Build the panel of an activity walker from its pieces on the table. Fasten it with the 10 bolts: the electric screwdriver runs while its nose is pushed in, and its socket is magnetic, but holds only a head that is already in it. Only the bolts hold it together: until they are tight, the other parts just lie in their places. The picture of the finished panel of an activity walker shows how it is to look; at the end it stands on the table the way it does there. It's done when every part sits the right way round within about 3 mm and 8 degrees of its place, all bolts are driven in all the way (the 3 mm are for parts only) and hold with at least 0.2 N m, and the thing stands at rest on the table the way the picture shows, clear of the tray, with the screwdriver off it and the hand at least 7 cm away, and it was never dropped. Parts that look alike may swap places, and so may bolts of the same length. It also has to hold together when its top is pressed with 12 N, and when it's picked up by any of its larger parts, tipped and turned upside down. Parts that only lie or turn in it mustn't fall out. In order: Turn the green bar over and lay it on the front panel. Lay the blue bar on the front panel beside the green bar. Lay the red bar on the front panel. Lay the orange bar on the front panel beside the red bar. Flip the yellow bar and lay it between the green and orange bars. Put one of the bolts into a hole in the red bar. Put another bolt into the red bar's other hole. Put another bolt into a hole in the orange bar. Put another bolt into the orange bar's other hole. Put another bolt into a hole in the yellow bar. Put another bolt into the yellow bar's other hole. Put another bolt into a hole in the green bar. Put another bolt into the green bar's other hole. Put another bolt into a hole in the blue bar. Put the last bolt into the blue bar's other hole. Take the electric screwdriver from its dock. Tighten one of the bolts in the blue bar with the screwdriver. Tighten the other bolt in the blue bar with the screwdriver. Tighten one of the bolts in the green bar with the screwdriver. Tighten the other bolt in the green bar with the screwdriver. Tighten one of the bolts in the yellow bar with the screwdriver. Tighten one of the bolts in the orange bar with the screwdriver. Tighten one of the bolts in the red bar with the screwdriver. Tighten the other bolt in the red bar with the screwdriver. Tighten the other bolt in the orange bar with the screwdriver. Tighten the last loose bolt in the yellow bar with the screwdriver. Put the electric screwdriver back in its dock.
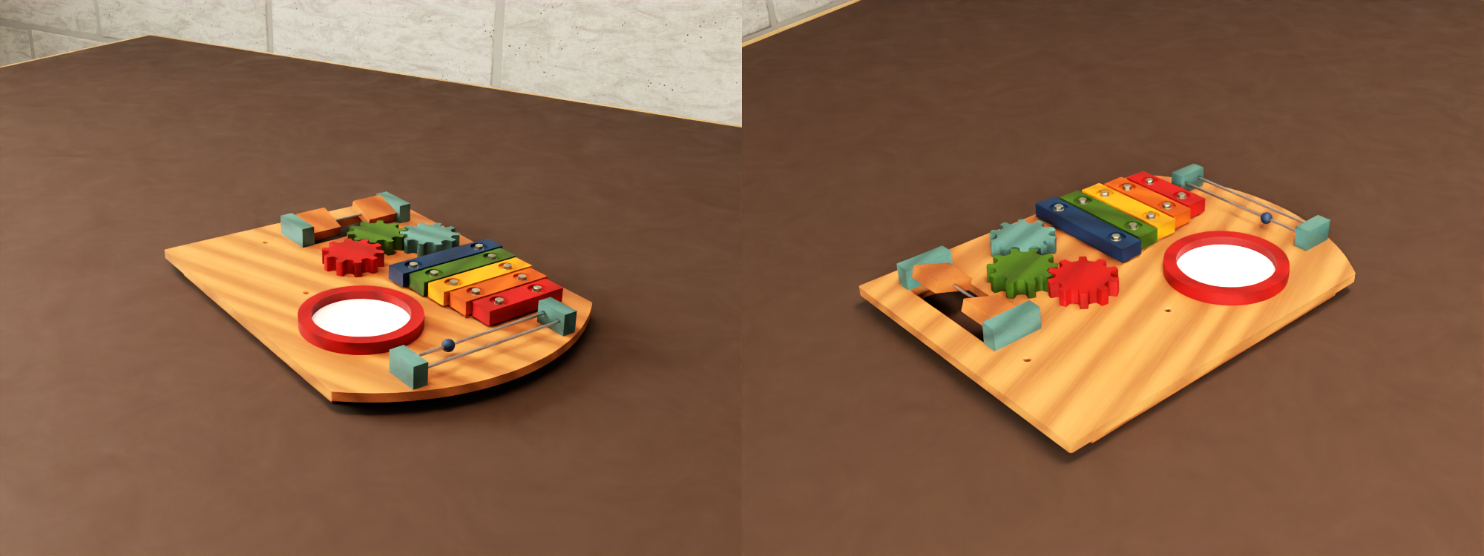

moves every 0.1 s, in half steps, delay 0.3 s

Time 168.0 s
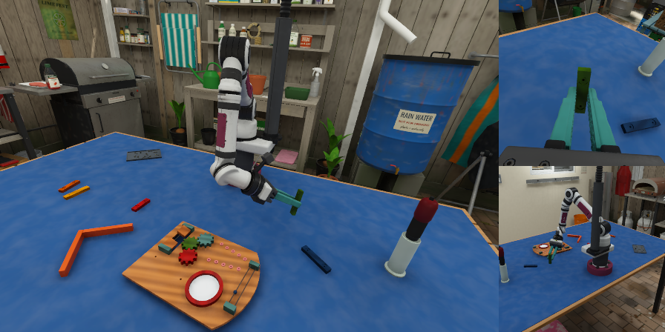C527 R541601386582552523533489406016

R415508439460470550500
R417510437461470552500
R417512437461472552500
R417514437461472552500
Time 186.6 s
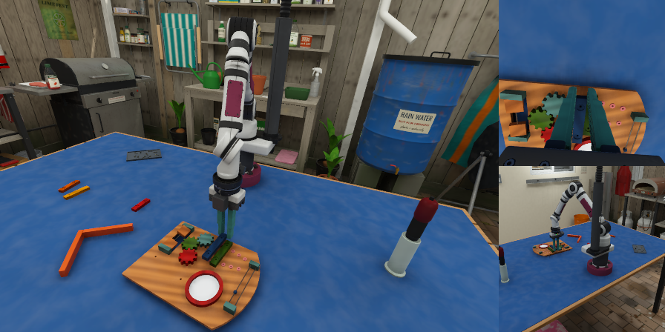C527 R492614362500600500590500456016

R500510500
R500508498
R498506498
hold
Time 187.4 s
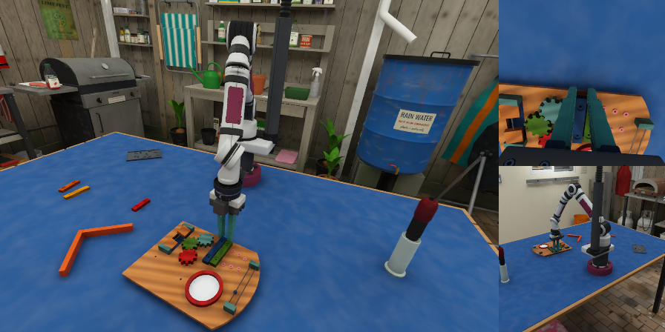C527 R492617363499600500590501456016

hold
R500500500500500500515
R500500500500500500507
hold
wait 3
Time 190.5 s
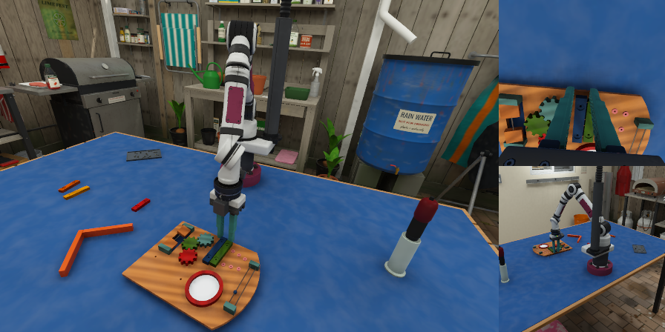C527 R492617363499600500590501456023

R467460523502476500506
R446464530502464500500
R426470536502454500507
R415478540502446500500
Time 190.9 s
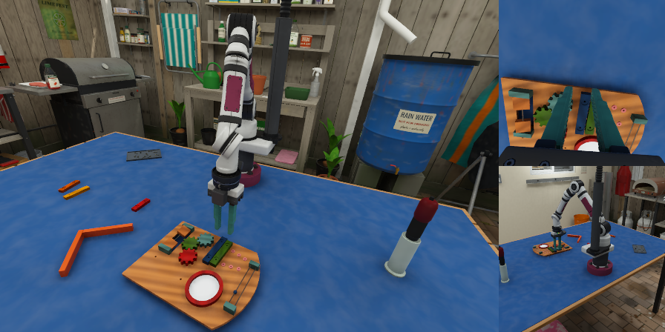C527 R489610365499600499593501463034

R411486544502442502507
R407492545502440502500
R405496543500440502507
R405500543501440504500
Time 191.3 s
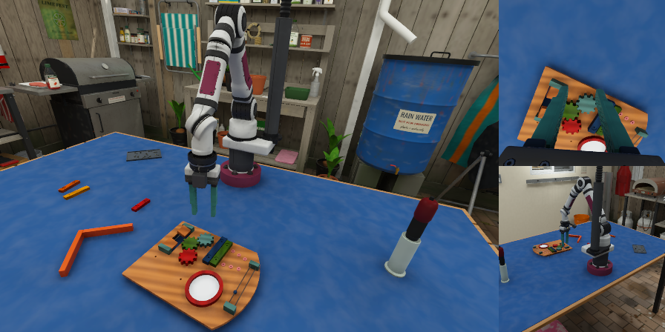C527 R473604373500600499600499498047

R407504543503440504507
R407508543503440504500
R407512545501440504507
R407518545502442502500
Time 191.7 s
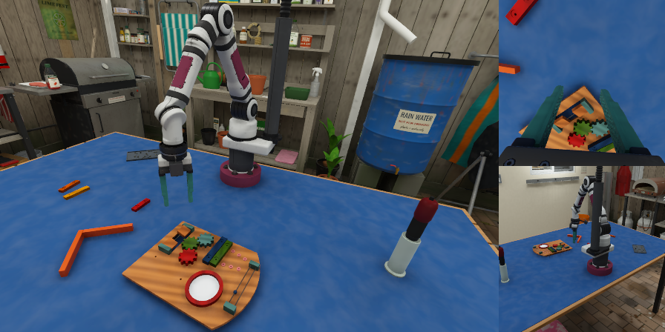C527 R453604382501600499591500542061

R407520543502442502504
R416526538501448504500
R431532530501458504500
R452532521503470504500
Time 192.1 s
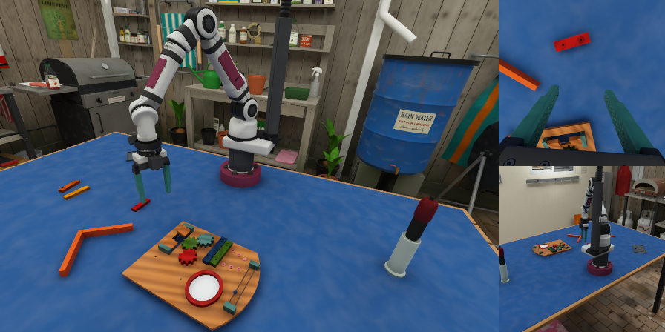C527 R433607392502600499564499577073

R471530512500484502500
R487524506500492502500
R494516503500496502504
R498508500500500502500
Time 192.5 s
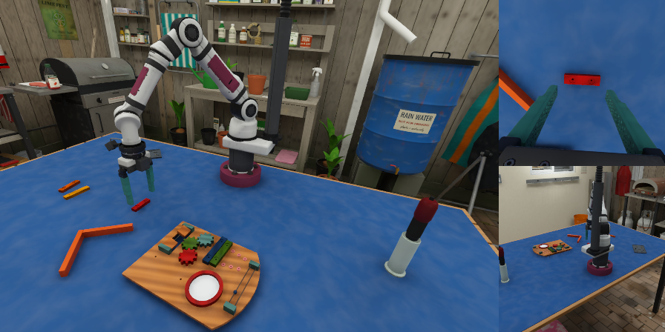C527 R420613397501600500540500591073

R500504500
hold
R500500500500500500504
R500500500500500500497
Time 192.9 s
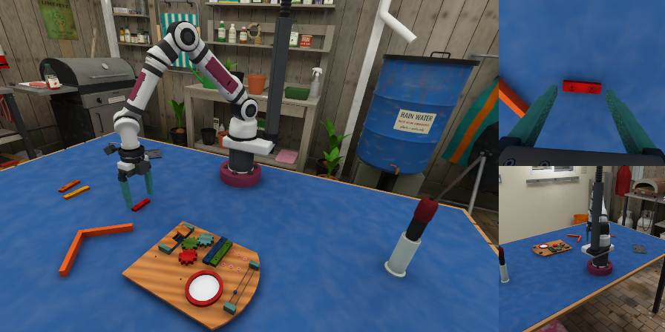C527 R419616398500600500539500592073

hold
hold
hold
hold
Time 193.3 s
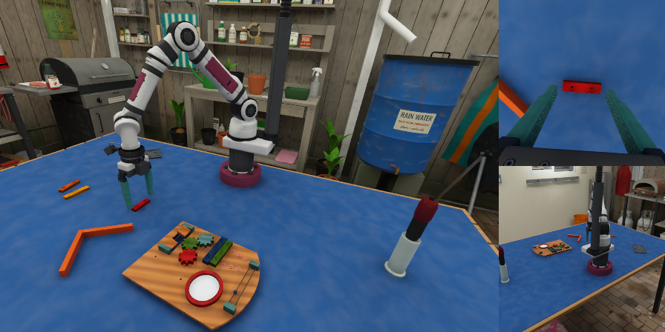C527 R419616398500600500539500592074

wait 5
R500502500
R498504500
R498510500
R498516500
R500518500
R500516500
R500514500
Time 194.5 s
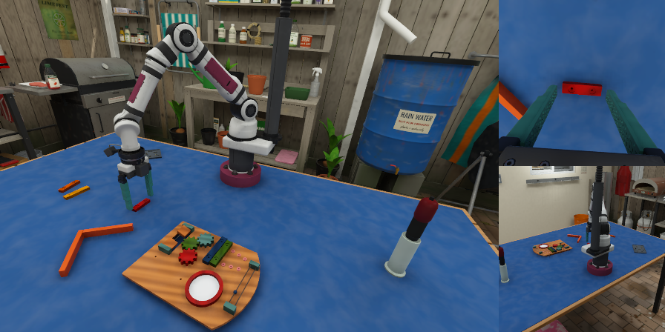C527 R419618398500600500539500592074

R500508500
R500504500
hold
hold
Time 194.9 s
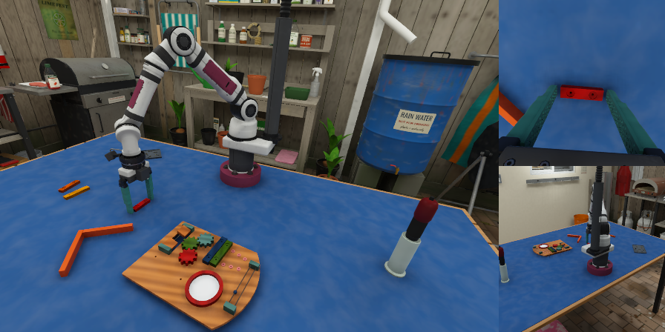C527 R419621398500600500539500592074

R500500500500500500475
hold
hold
hold
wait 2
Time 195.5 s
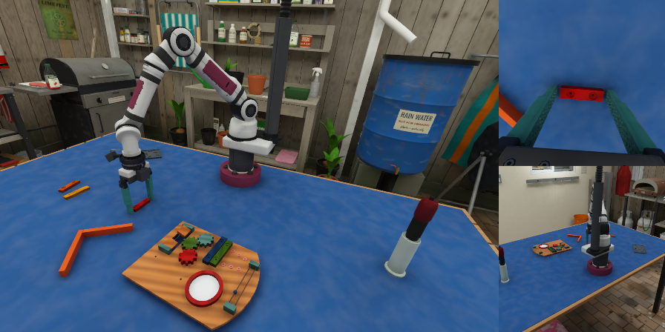C527 R419622398500600500539500592074

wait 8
R500498500
R500494500
R500486500
R504474497
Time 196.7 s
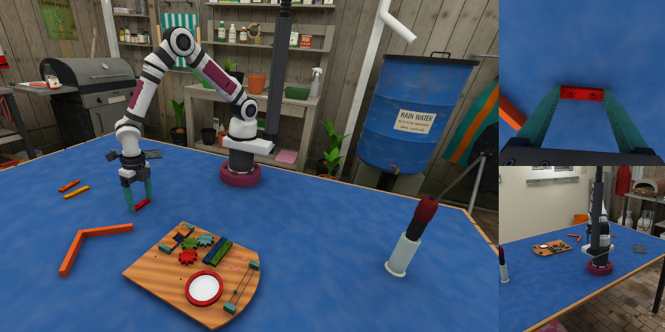C527 R419622398500600500539500592062

R513462490
R530456480
R549456471
R565464459
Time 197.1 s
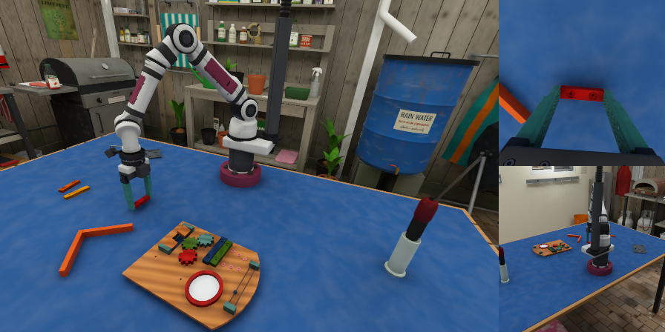C527 R420617397500600500539500592062

R578472451500502498500
R585478446
R587482444
R587486444499502496500
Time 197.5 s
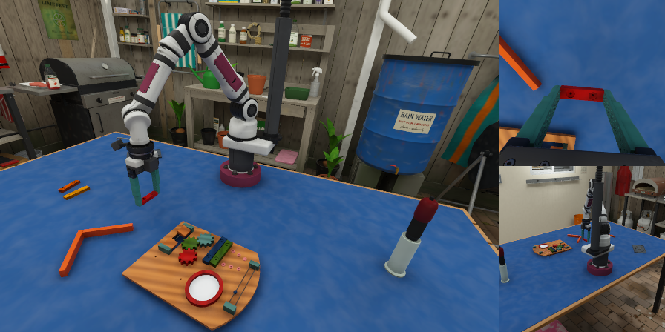C527 R431608390499600500539500592062

R585488444
R587492444498502498500
R587494444498502498500
R587496442
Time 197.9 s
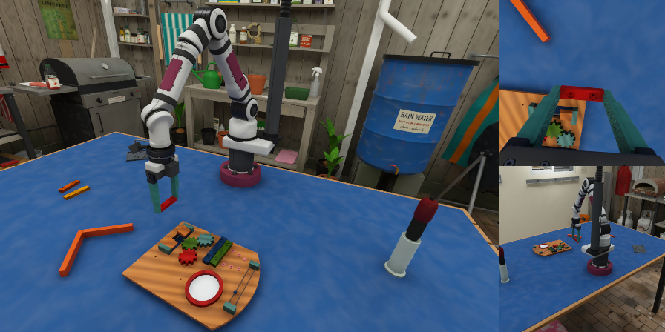C527 R450605378499600501540500591062

R587500442
R587502442497502496500
R587506444
R589508443500502498500
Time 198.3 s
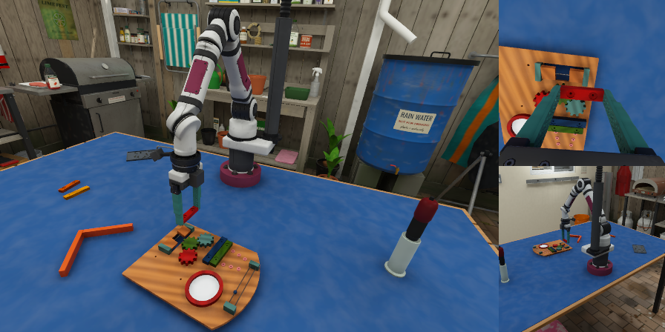C527 R468603366499600501541500591062

R587512444500502498500
R584514446
R576518451497502496500
R559524460
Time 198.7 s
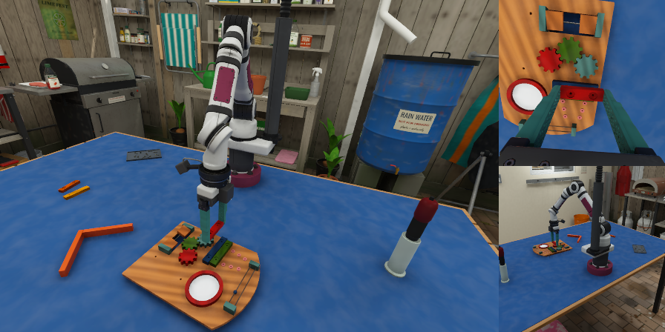C527 R487604354499600501543499590062

R541528472
R522528485
R509524493
R504516497
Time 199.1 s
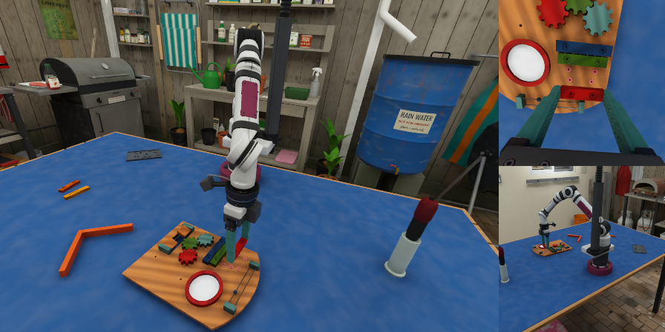C527 R501609344500600501543499590062

R500510500
hold
R500502500
hold
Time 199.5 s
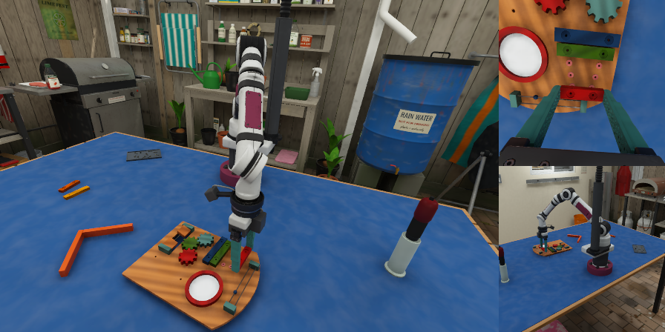C527 R504613343500600500543500590062

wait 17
R500502500
R500506500
R500508500
R498510500498502500500
R498512500
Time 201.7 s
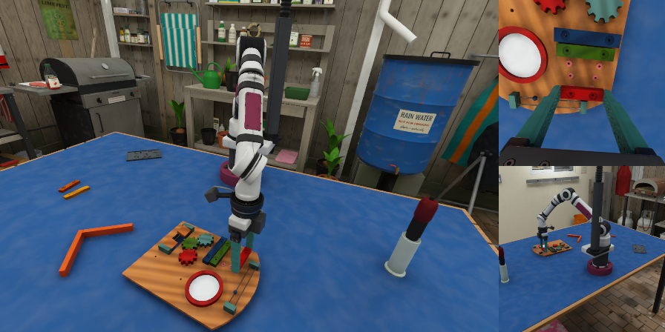C527 R504614343501600500544500590062

R500512500500500500500
R500508500
R500506500
hold
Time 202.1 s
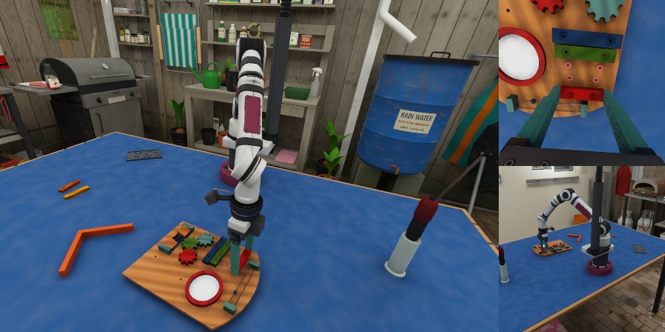C527 R503616343500600499544500590062

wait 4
R500502500500500500514
R500502500500500500507
hold
hold
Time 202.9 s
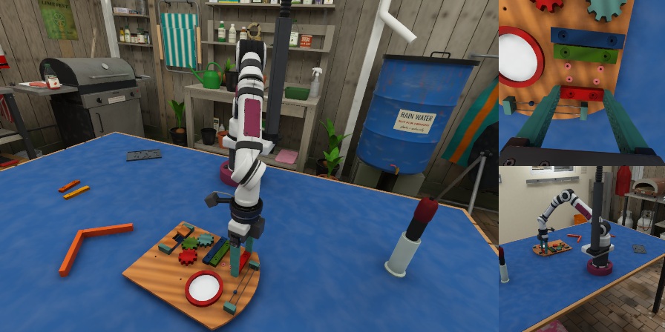C527 R503617343500600500544500590062

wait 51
R500496500
R500492500
R498482500
R492470503
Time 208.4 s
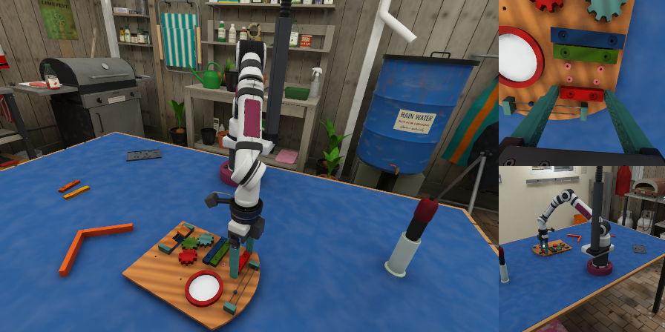C527 R503617343500600500544500590069

R477464511500500502500
R460462520503498504504
R439470528503496506500
R420478537503496508500
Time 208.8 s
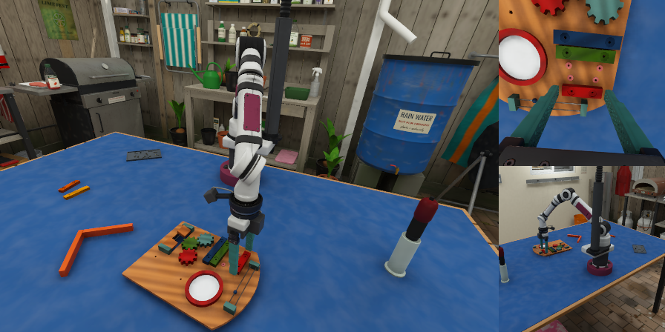C527 R503613343500600499544500590069

R411486544503496510500
R409490545506496511500
R407492545506496511500
R406492547505496509500
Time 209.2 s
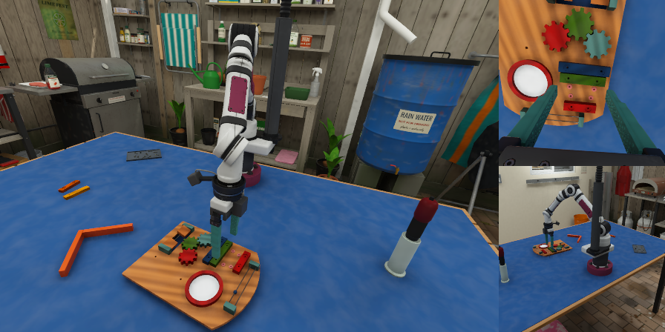C527 R490607349497600500542501591073

R406494547503496510500
R406494547504496512500
R407496547506496511500
R407496545506496511500
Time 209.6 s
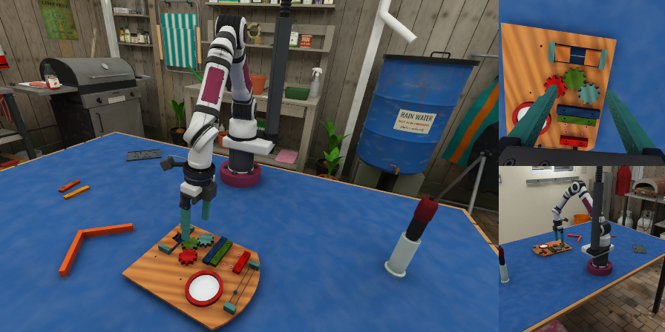C527 R470605359491600502539501592073

R407496545504496512500
R406498547504496512505
R406498547506496511500
R405498545506496511500
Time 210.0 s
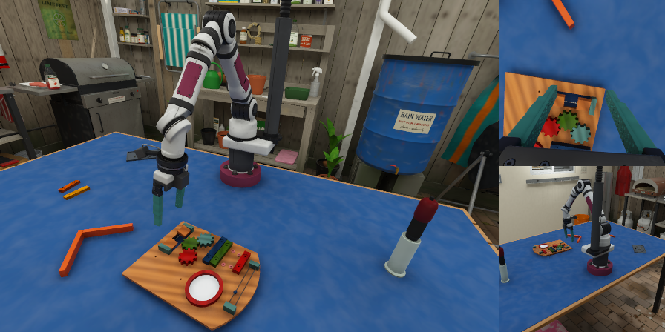C527 R450604369484599504536502593073

R405500545504496512500
R407500545504496512500
R407502545504496512500
R405502545504496512500
